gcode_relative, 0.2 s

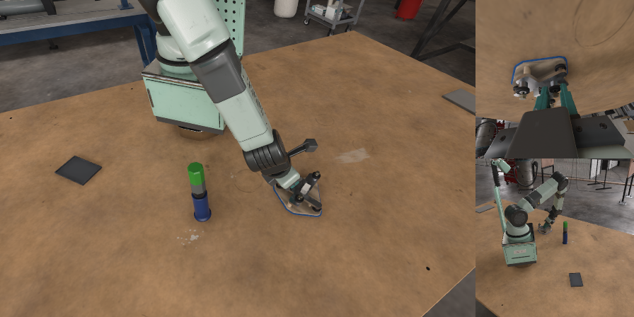R 220 361 67, -43 33 -84, -68 -73 7, 23. Camera 656 319 605, -65 -16 -75, -27 96 3

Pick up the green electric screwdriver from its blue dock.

G91 G1 X1.6 Y-1.2 Z3.0 A0.0 B0.0 C0.0 S28.4
